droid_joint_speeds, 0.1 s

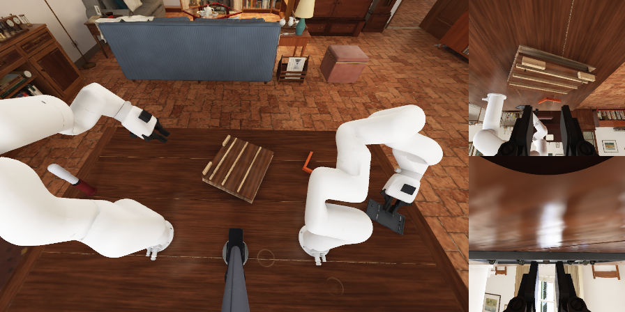R joints -9 60 -58 103 17 84 131, 201 -699 33, -67 36 -64, -48 -88 0, 18. L joints 24 -20 -42 134 26 74 65, 414 328 250, 0 -64 -77, 100 0 0, 30. Camera -87 2 799, 59 2 -81, 3 -100 0

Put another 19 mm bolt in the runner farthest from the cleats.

[0.00, 0.00, 0.00, 0.00, 0.00, 0.00, 0.00, 0.80, 0.00, 0.00, 0.00, 0.00, 0.00, 0.00, 0.00, 0.67]
